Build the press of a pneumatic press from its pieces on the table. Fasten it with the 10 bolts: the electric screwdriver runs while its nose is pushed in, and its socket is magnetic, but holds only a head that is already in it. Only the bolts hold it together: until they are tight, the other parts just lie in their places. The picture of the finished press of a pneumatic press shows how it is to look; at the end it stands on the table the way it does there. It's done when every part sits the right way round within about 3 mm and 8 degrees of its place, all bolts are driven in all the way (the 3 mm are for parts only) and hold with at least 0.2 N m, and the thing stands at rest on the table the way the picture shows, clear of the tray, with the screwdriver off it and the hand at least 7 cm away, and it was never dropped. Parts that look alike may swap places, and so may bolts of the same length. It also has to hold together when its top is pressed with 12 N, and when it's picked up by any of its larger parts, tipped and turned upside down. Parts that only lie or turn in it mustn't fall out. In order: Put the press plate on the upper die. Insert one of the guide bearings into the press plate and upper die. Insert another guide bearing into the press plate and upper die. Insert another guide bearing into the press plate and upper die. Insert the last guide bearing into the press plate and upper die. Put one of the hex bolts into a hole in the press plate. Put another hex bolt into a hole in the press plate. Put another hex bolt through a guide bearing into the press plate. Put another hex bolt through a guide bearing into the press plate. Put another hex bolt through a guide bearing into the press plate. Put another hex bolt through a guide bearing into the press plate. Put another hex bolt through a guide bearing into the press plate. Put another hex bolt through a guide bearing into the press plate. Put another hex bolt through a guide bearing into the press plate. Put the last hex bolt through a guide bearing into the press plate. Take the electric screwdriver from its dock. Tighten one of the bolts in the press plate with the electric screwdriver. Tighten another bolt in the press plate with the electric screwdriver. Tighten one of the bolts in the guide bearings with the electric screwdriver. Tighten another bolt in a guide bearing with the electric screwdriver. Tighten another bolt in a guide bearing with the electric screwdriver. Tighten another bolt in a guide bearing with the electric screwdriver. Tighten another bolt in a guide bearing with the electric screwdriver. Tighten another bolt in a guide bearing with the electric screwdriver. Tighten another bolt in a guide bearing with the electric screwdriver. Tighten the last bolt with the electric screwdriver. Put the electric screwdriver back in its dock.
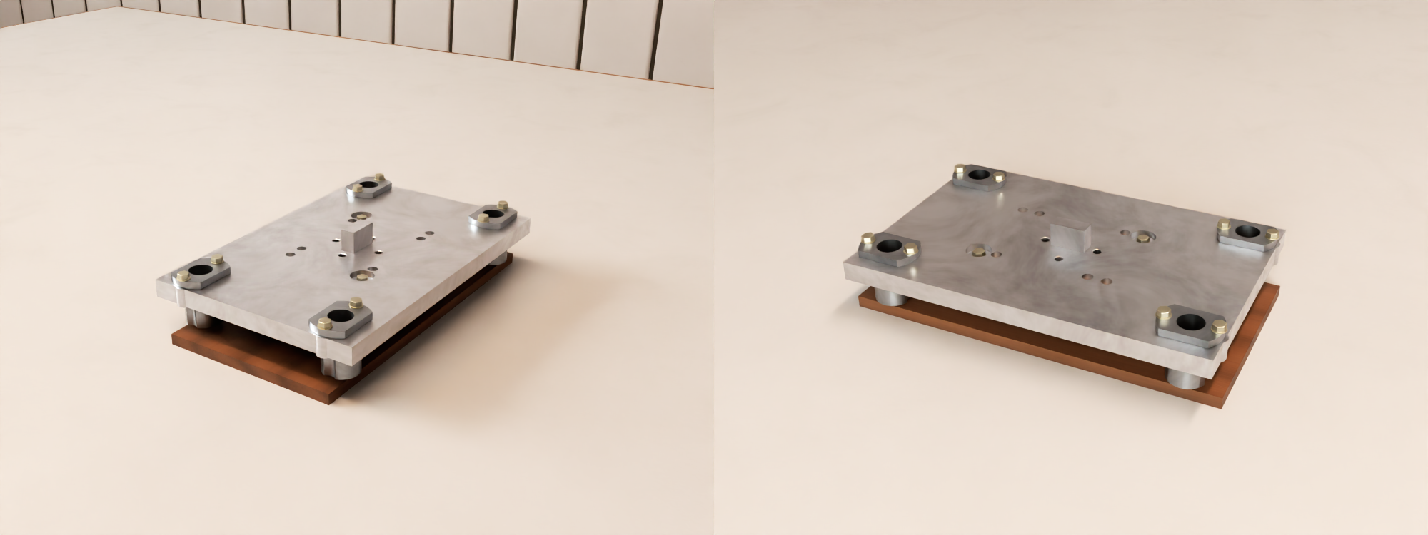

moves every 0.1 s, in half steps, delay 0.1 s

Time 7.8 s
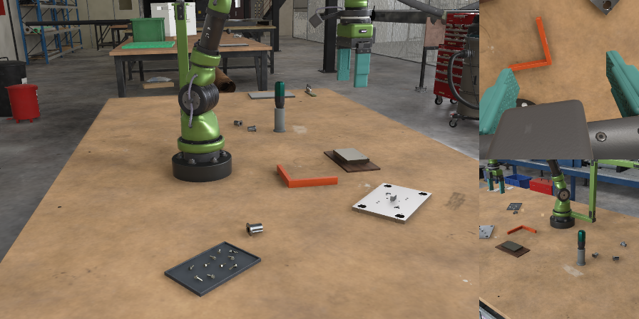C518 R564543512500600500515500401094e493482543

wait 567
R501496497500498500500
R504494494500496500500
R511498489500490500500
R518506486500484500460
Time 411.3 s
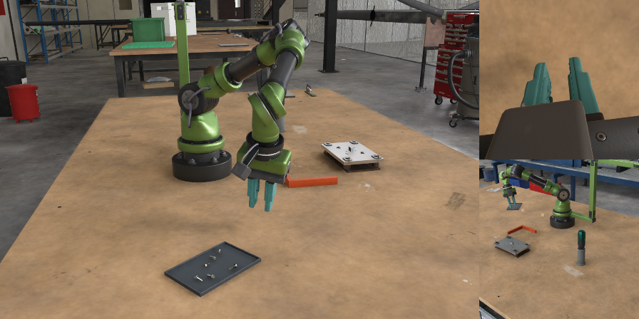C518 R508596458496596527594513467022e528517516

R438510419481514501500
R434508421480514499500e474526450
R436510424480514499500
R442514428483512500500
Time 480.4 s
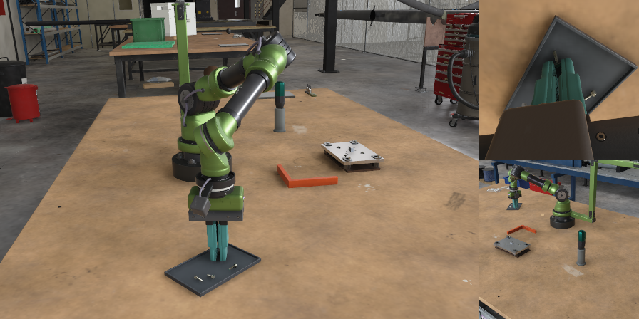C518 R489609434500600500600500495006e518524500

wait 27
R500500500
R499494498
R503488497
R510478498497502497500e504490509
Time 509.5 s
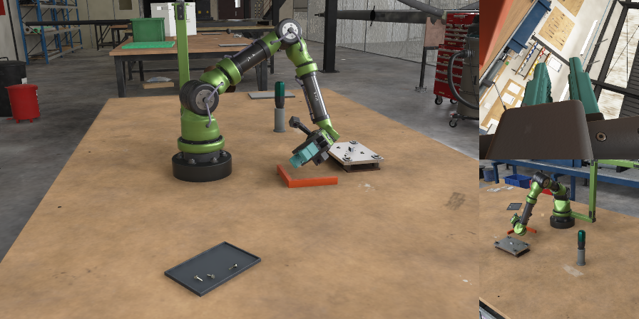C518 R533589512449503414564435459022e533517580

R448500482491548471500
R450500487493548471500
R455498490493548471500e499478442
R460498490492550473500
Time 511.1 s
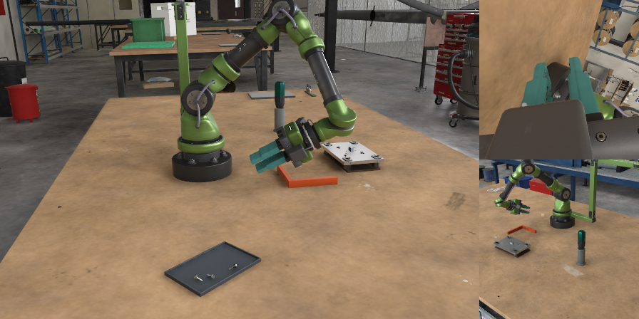C518 R507589506411546504455417466022e529504546

R498500501
hold
hold
hold
hold
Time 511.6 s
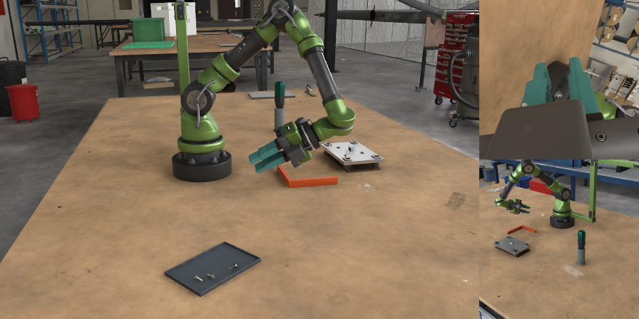C518 R506589506412547506454418467022e529504546

hold
R500498500500502500500
R498498501499504498500
R497498499499510496500
R496500500498516494500
R493500498496522491500
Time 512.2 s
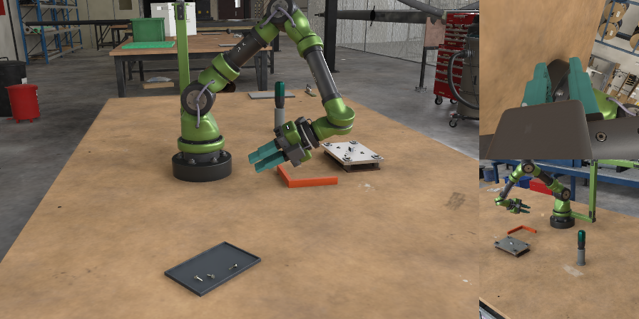C518 R506589506413548509452418469022e528504545

R491500499493530488500
R490500497492540484500
R491502495491548482500
R493502494489552483500
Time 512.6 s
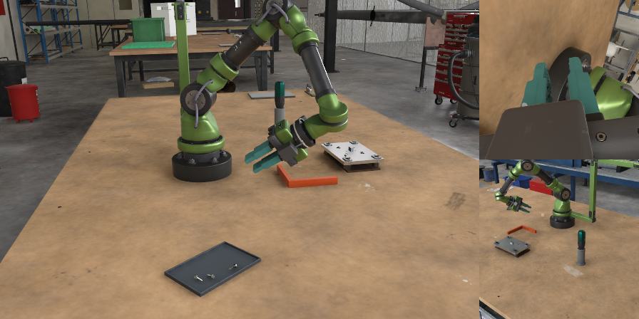C518 R505589506420555522441421482022e525501540

R495502493489554483500
R497502493490554485500
R497500488490554485500
R500502483490554485500
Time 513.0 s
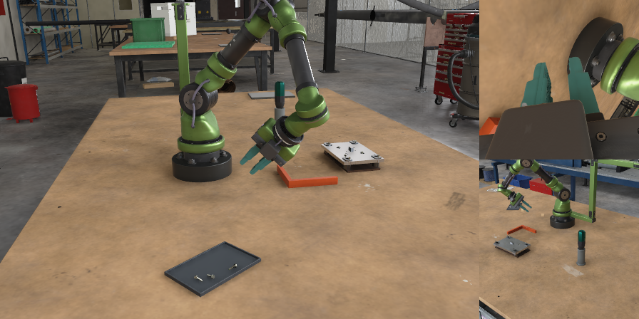C518 R503589504445568548430431518022e520499533

R503502480489554487500
R504502477489554489500
R505504474489554489500
R505504470489554489500
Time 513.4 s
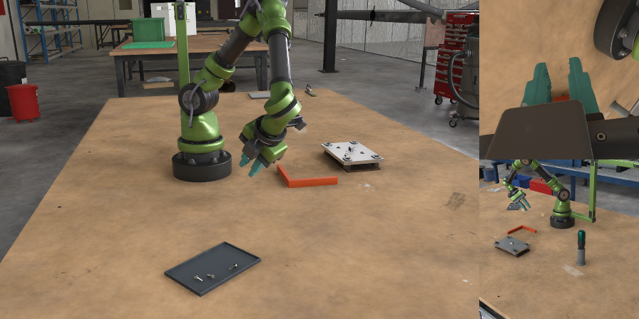C518 R504590500475577559438440551022e516497527

R506504465487554490500
R507504458486554492500
R509504451486552492500
R506504444486552492500
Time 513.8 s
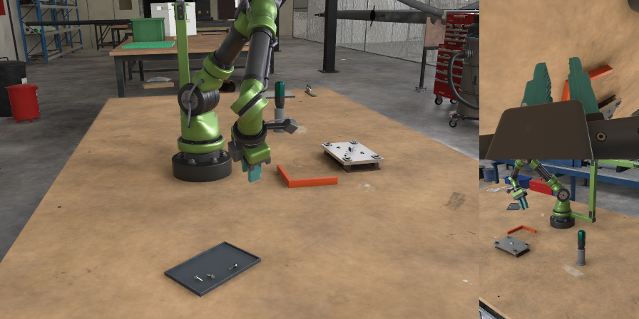C518 R505591493502582557458449575022e512497522

R500504435484552493500
R496504431485550495500
R495508427483548496500
R491508422482546498500
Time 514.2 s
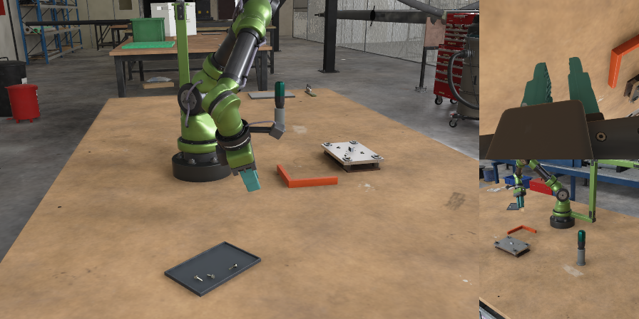C518 R506592479529587540493460591022e511499517

R484506416480542499500
R480504411478540500500
R477506408479538502500
R472508408480534504500
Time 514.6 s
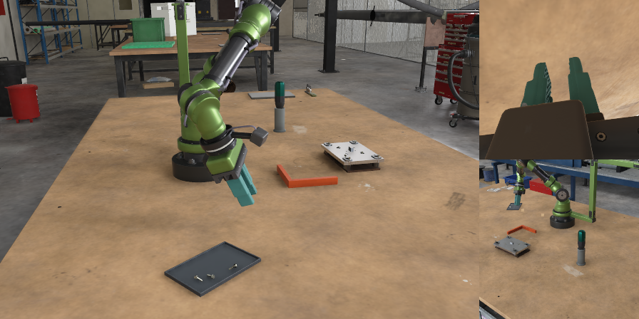C518 R503593460539591516524473593022e511503512

R467512405480532504500
R462514403480528504500
R458512405480526504500e498544458
R457514412480522504500
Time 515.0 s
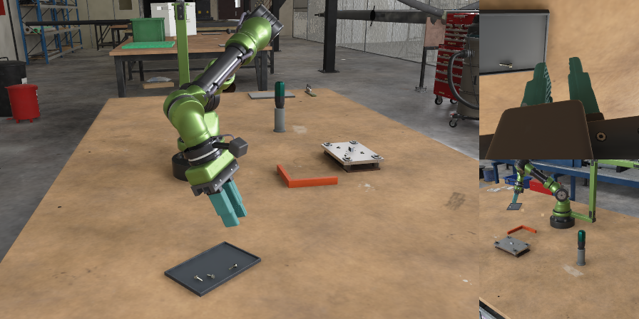C518 R496595439538592493546487588022e512511503

R456518421484518502500e497552458
R458518433487516501500e499560460
R464518447489512500500e499558466
R472520462492508501500e500552472
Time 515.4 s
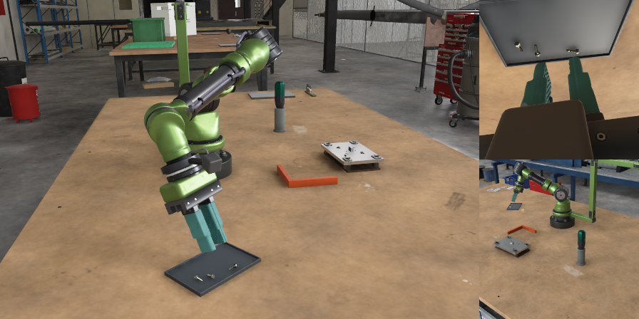C518 R487599422535591477559497581022e511522494

R479520474e500548478
R486518482
R492516490e498524490
R496514495501500502500
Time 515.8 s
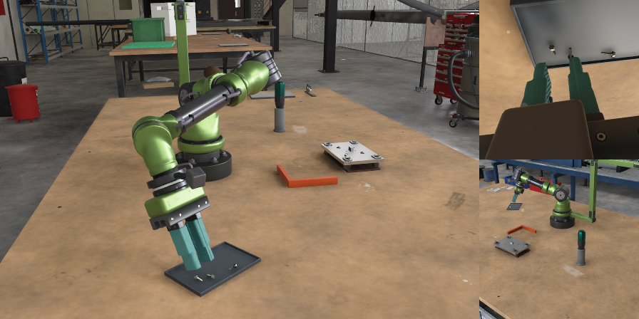C518 R482603415534590473562500578022e510532489

R499512498
hold
hold
hold
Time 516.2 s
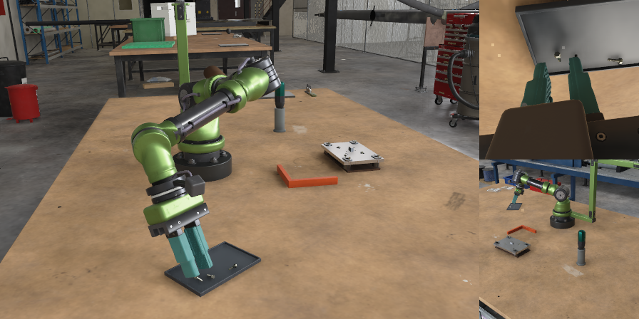C518 R481605414533591473562500578022e510535488

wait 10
R500502500500500500494
R500504500500498500500
R500506500e503514497
R500506500500498500500e505522496
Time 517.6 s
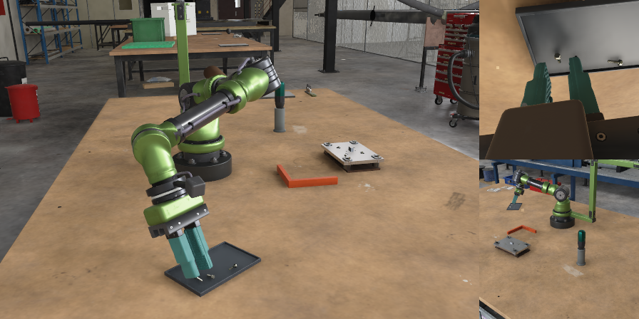C518 R481605415533591474561500579022e510535488

R502508499500496500500
R500508500
R498508501500500500494
R498506501500500500496
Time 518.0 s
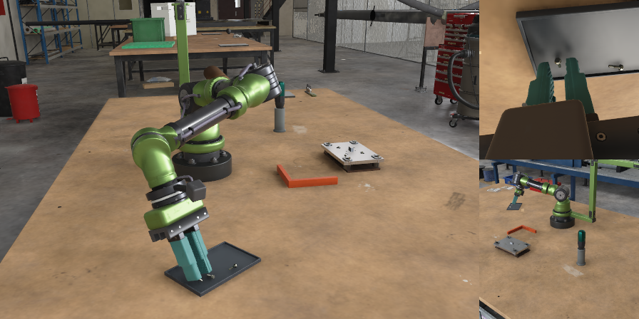C518 R481607415534591474560500580013e510538488

R501504502
R501502502
R500502500
R500500500500500500496
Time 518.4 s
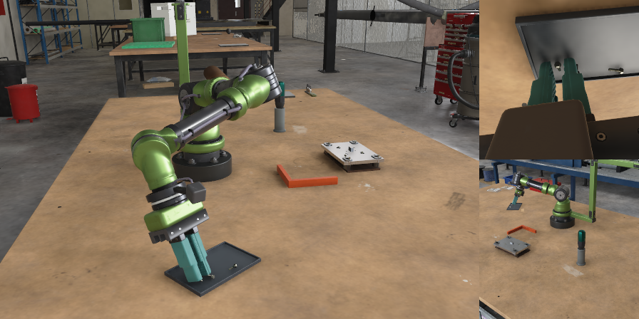C518 R481608415534591474560500580012e510538488

hold
R500500500500500500497
hold
hold
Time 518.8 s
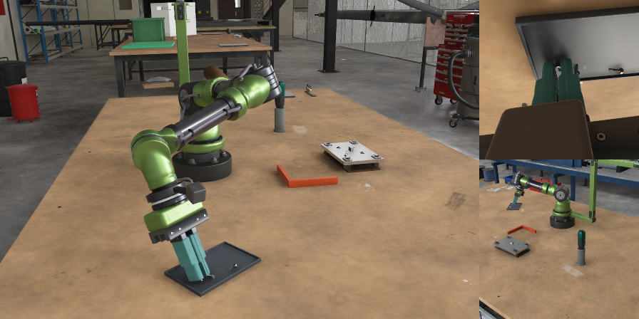C518 R481608415534591474560500580006e510538488

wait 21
R500496500
R500490500
R504480505501502497500e503494503
R510474513504502494500
R519472531511502489500
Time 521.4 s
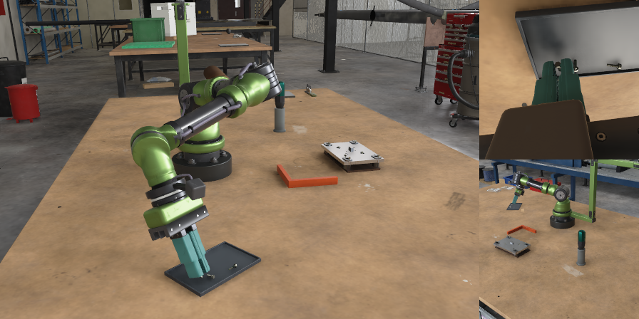C518 R482606415534590475560500580006e511537488

R530474548518502485500
R539478566524498484500
R546480579530492484500
R550484583535488486500
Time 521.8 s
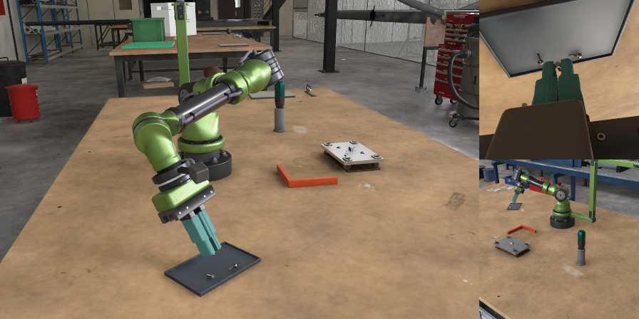C518 R487600425543589485560484578006e512530491

R552488583535484491500
R552490583535480495500
R552490583534476499500
R550490583533470502500e516482524
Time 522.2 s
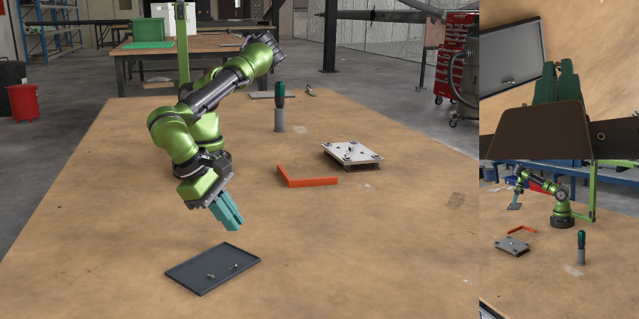C518 R498597443549586512550461577006e513522496

R547492582532468505500
R547492580530464510500
R546492579527462513500
R545494575523460515500
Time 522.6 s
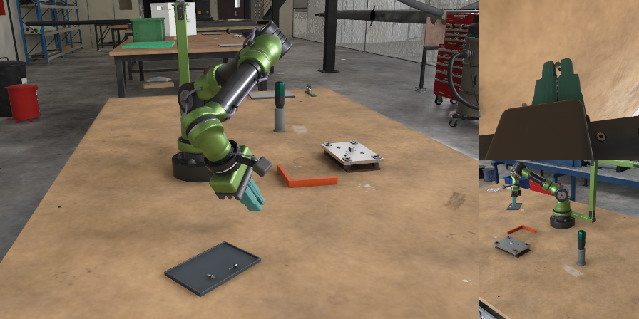C518 R508595461539582542534445576006e517518502

R544496573521456515500
R542494569520454518500
R538494564516454519500
R540496564512454519500
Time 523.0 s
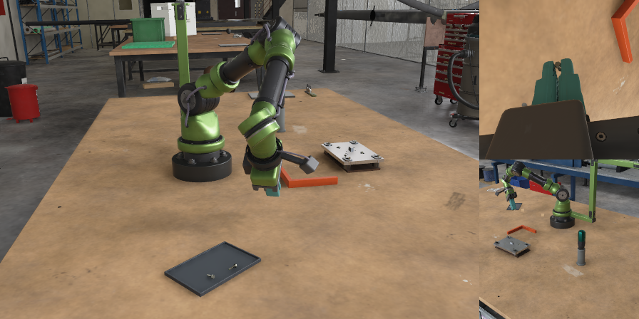C518 R518594477512577563517436575006e523516510

R542498567510454520500
R541498566506454521500
R538498563504452520500
R536498559501452519500
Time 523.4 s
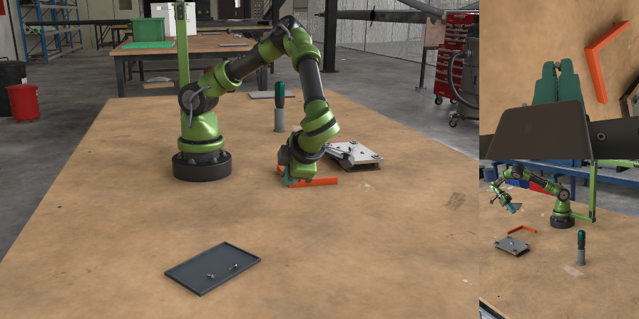C518 R526593492477571566501432573006e530516522

R535496557499452520500
R535496555498452518500
R534498553496452517500
R533500556494452517500
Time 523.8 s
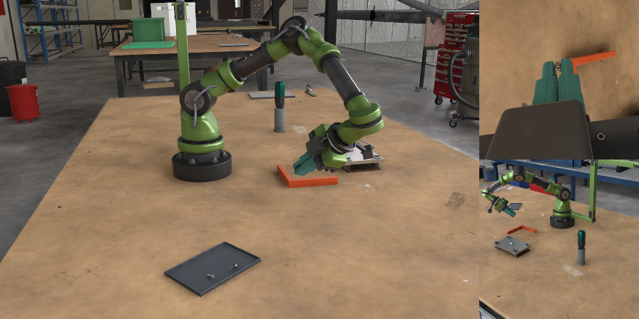C518 R534592504445566551484432571006e536516536

R533500558491452516500
R533498558490452513500
R532498558489450511500e504510587
R533498558487450511500
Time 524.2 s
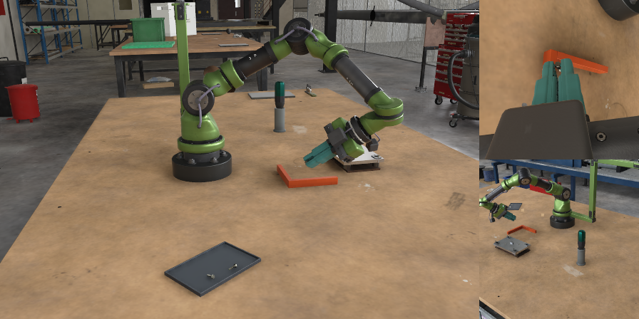C518 R540592515425561526469433567006e539518553

R535498557487452510500
R537498561485452506500
R536500563484452502500
R538500563483454500500
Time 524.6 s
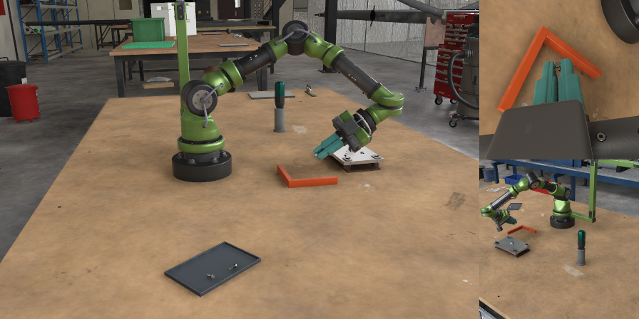C518 R549591530418556485447437557006e538520571

R539498560482454498500
R540498564481454497500
R541500572482456492500
R546502579485456489500
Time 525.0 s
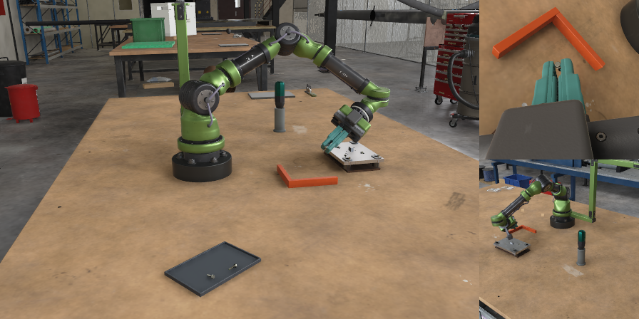C518 R557591544430552450428445542006e532522587

R549504580486458486500
R551506581486460482500
R549506582487462477500
R547504582490466474500
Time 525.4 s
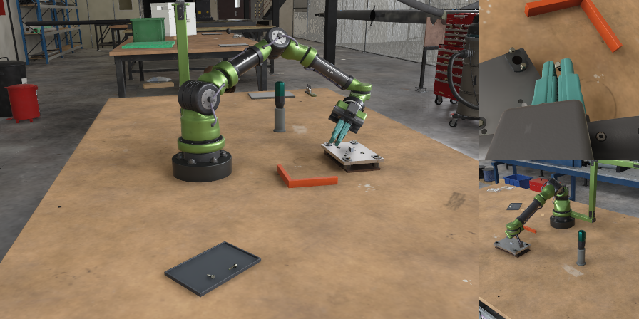C518 R568592561456551426412457522006e525526600

R549506582493472472500
R547508576497478471500
R542510569500482472500
R538510558502488473500
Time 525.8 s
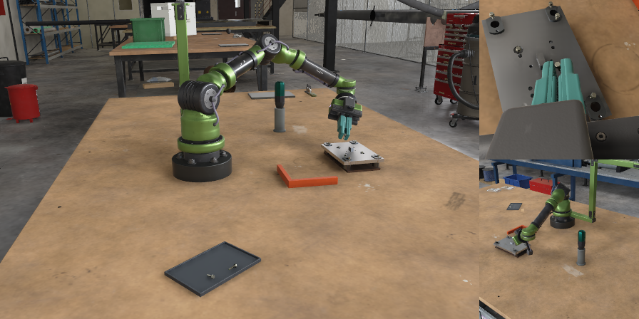C518 R578593579484552416403477504006e519531608

R532512550504492477500
R529512540503496481500
R523512532505498485500
R514512518505500490500
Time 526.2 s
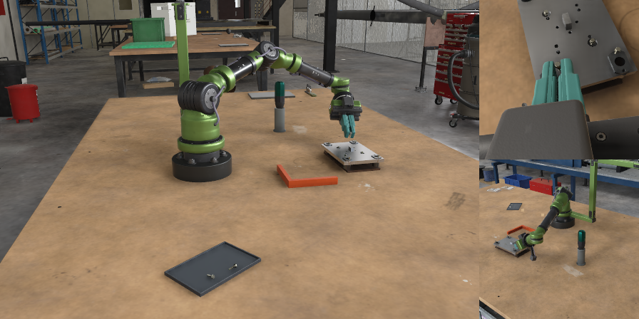C518 R585596591500555417400495497006e519536611

R506512510502502495500
R504510505501502497500
R501508504
hold
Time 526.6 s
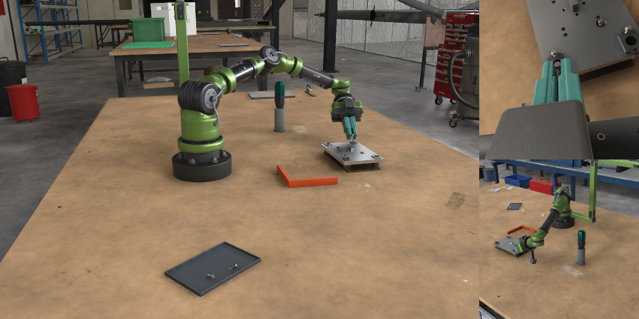C518 R587598594502557418400500498006e520539611

hold
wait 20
R500502500
hold
R500504500
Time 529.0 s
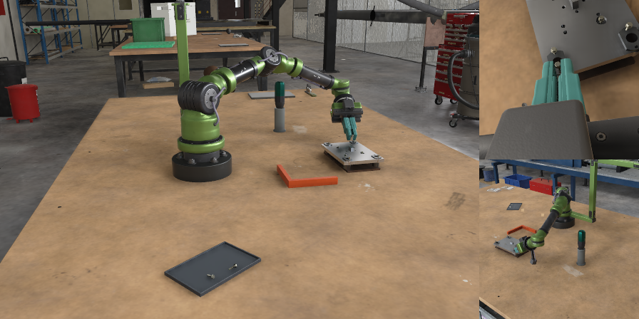C518 R587599594502557418400500498006e520540611

hold
R500502500
R500502500
hold
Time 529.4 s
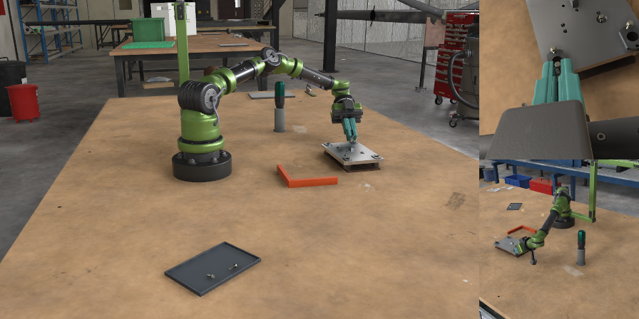C518 R587599594502557418400500498006e520540611

hold
R498502501
hold
R500500500
R502500499
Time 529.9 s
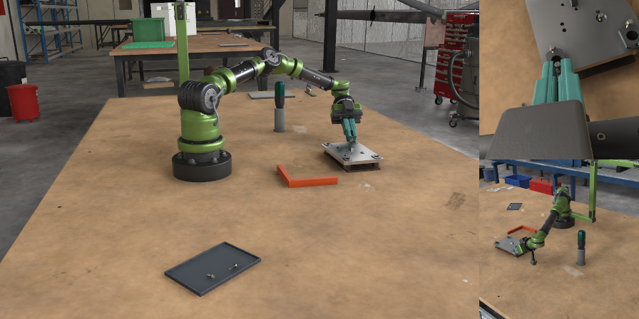C518 R587600594502557418400500498006e520540611

R502502499
hold
R500504500
hold
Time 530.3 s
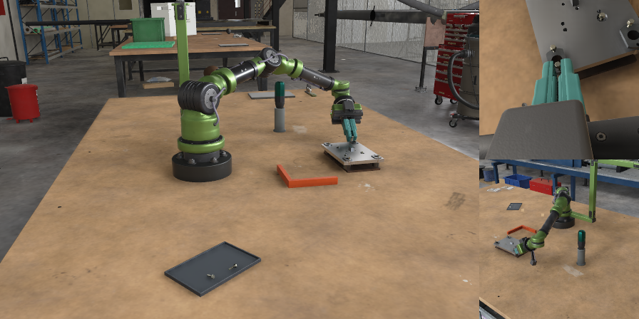C518 R587600594502557418400500498006e520541611

R498502501
R500502500
R500502500
hold
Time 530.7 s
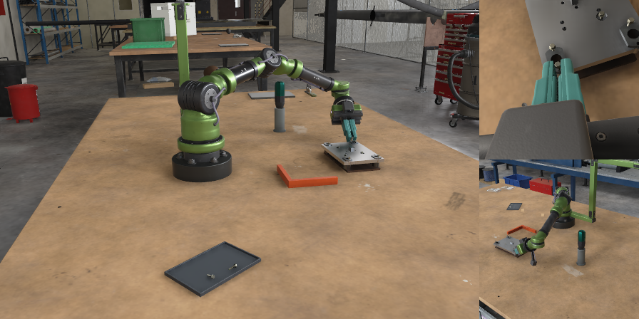C518 R587600594502557418400500498006e520541611

R500502500
R500502500
hold
hold
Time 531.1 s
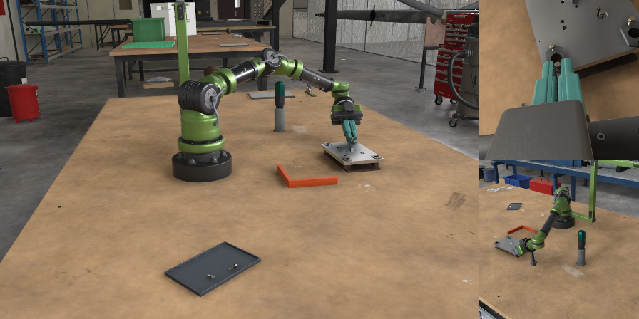C518 R587601594502557418400500498006e520541611

hold
hold
hold
R500500500500500500506
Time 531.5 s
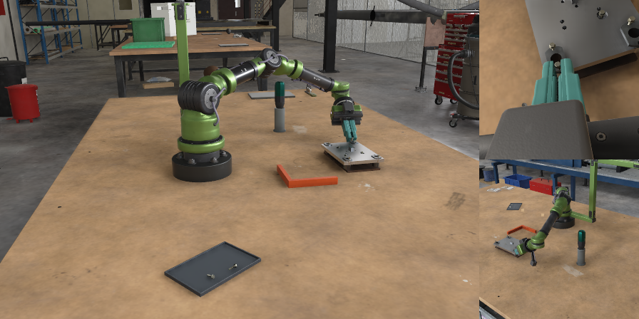C518 R587601594502557418400500498006e520541611

hold
hold
hold
hold
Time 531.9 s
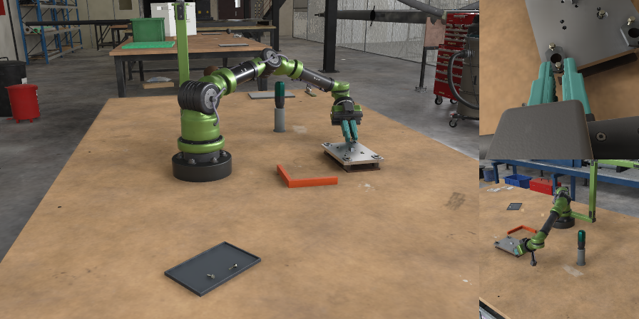C518 R587601594502557418400500498012e520541611

hold
hold
hold
hold
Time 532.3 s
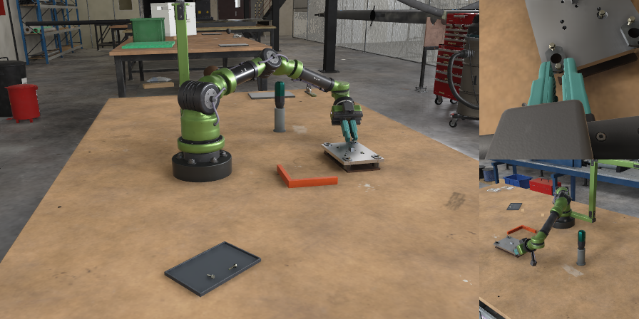C518 R587601594502557418400500498012e520541611

hold
hold
hold
hold
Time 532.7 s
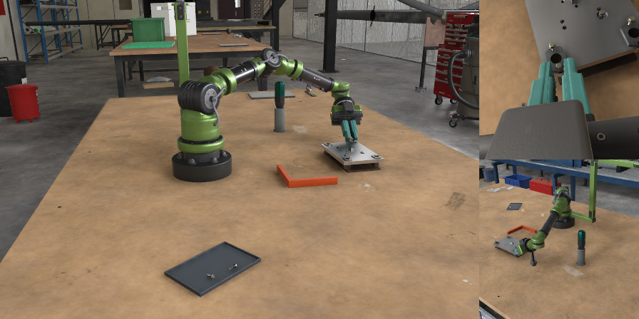C518 R587601594502557418400500498012e520541611

hold
hold
hold
hold
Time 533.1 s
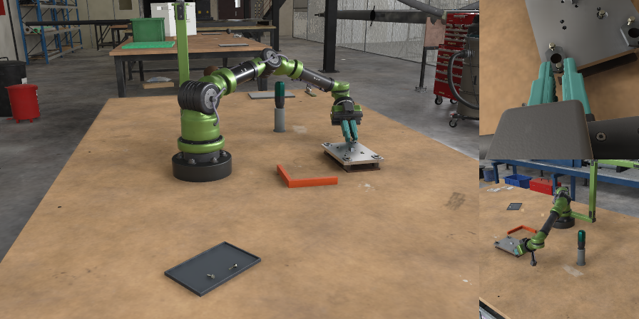C518 R587601594502557418400500498012e520541611

hold
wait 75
R500498500
R500494500
R497486499
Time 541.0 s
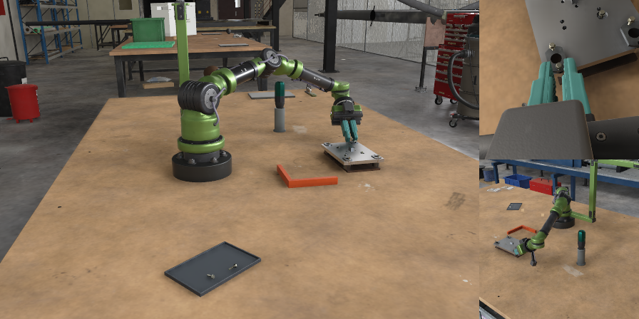C518 R587601594502557418400500498012e520541611

R498476494503504501500
R494466485504508500510
R483464468505514502500
R470466452507520506500
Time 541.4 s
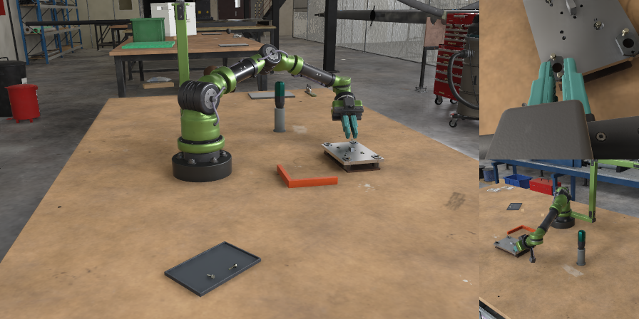C518 R586596592499558419400500501012e520537610

R459470434508528510500
R452476422509532512500
R449482415511536511500
R448486413511536511500
